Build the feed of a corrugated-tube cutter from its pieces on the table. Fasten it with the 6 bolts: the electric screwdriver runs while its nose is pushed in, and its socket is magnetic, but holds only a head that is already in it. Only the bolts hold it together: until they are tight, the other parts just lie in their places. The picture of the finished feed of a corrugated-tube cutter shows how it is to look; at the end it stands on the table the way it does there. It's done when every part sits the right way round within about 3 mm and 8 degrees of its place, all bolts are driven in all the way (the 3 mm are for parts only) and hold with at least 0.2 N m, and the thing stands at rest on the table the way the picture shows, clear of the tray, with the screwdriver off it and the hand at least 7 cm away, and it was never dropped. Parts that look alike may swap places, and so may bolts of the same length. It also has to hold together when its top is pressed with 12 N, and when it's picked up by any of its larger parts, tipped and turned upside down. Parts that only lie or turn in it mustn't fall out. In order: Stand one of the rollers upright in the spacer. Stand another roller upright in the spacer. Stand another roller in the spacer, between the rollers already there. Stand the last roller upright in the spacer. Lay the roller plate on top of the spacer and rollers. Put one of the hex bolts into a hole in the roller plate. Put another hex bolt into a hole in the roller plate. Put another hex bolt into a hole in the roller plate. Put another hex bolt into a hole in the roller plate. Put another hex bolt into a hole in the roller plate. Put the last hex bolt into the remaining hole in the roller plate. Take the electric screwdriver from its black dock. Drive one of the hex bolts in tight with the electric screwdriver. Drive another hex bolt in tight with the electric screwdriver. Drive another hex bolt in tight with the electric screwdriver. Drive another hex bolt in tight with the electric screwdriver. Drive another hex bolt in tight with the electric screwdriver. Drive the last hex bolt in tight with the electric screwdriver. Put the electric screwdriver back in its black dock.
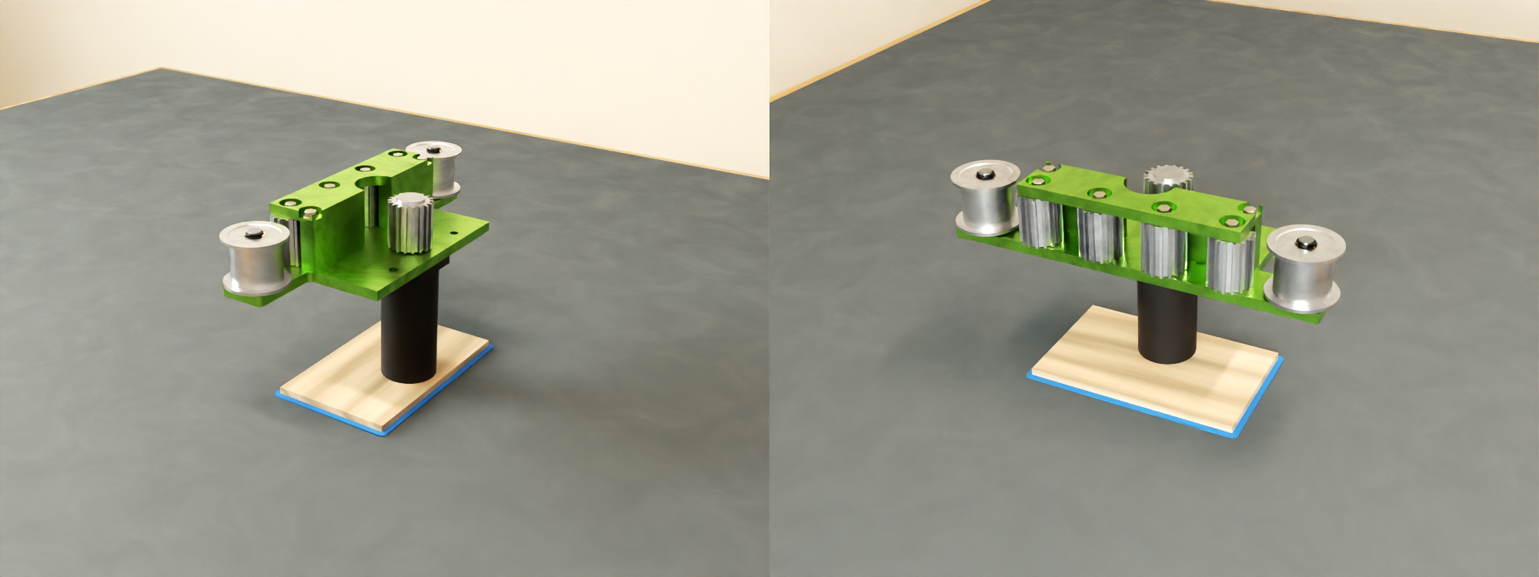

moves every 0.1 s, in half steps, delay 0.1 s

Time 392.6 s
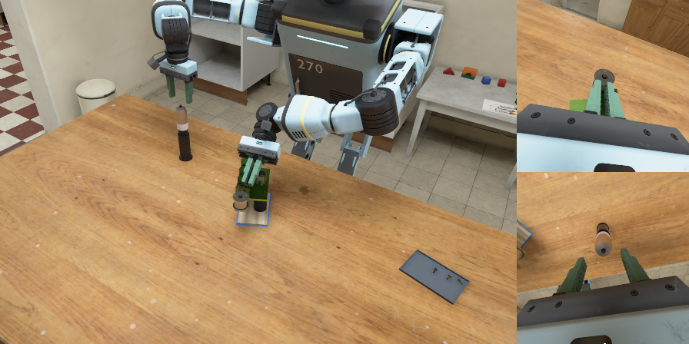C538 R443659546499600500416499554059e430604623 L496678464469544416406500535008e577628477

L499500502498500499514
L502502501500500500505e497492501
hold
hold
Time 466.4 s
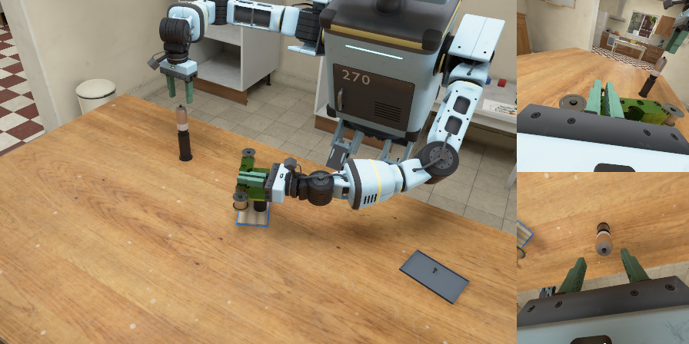C538 R443659546499600500416499554059e468609619 L490674468403505525525500597008e618660466

L502492501
L501488506500498500500
L502486515500496500500
L505484527498492499500
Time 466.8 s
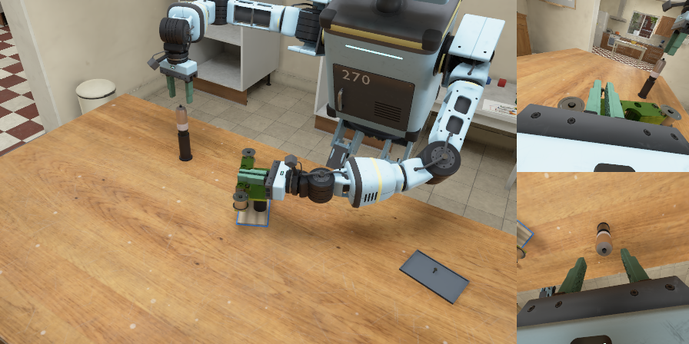C538 R443659546499600500416499554059e468609619 L491672469403505524524500597008e620659465

L505484536500488500500
L506490546500486500500
L509496553500486500500
L507504552500486500500
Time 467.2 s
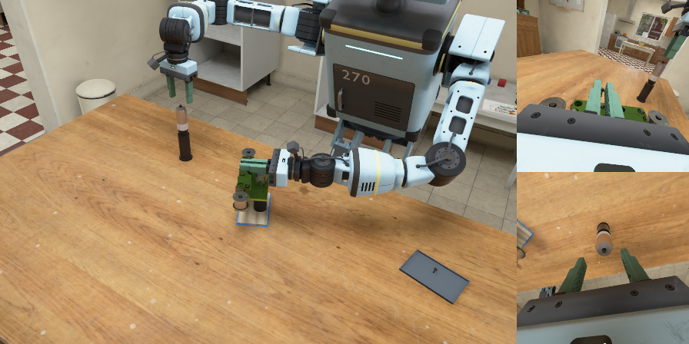C538 R443659546499600500416499554059e468609619 L492670479401505514514500599008e623659463

L504512545500488500500
L502516534500490500500
L501518524500492500500
L502518515500494500500
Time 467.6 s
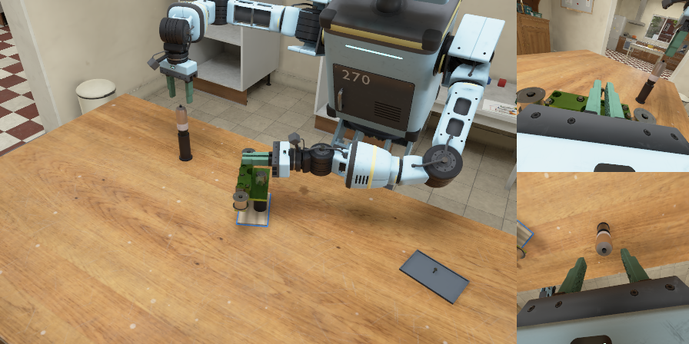C538 R443659546499600500416499554059e468609619 L493673487400506506506500600008e623664467

L501512506
L501506503
L500502500
hold
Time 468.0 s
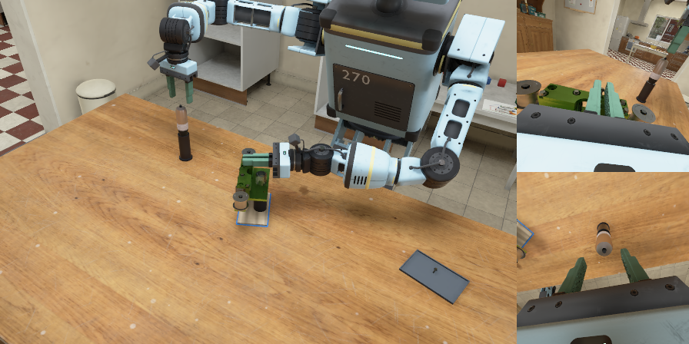C538 R443659546499600500416499554059e468609619 L493675487400506505505500600008e623665468

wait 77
L500504500
L500508500501500503500
L499510502
L500510500
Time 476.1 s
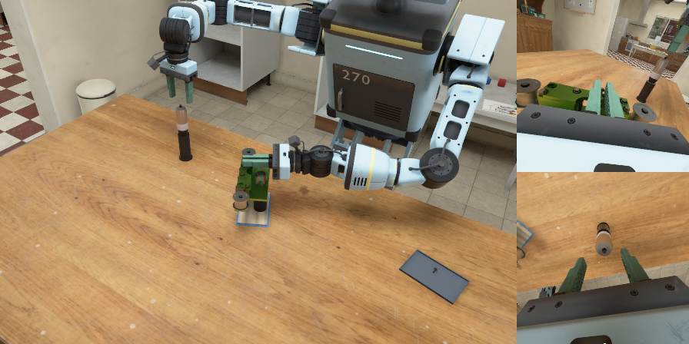C538 R443659546499600500416499554059e468609619 L493676488400504505505500600008e623668470

L500510500
L500510500
hold
L500502500
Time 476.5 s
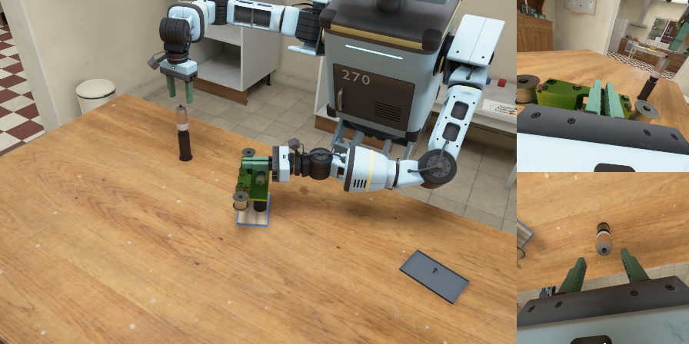C538 R443659546499600500416499554059e468609619 L493678488400504505505500600008e623669472

hold
L498502499
L497504501499500502500
L499504502500500504500
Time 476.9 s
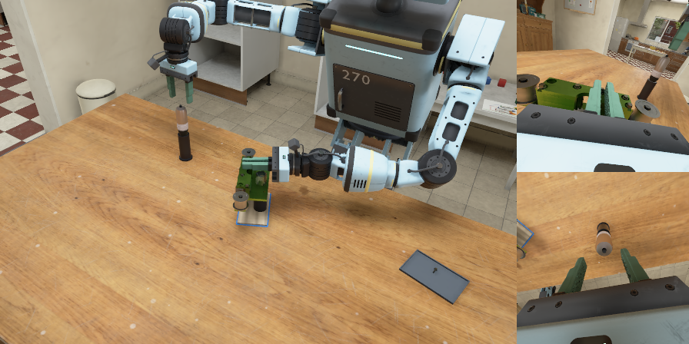C538 R443659546499600500416499554059e468609619 L493678488400504505505500600008e623670472

L500504500501500510500
L500504500502500515500
L503504499501500513500
L503504499
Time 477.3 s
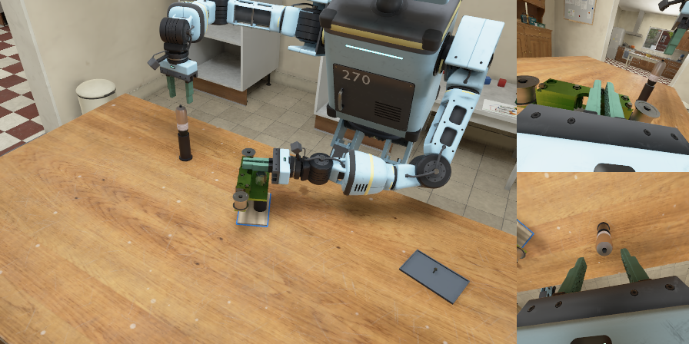C538 R443659546499600500416499554059e468609619 L493677488400494505506500600008e625679483

L502504501499498502500
hold
L500504500
hold
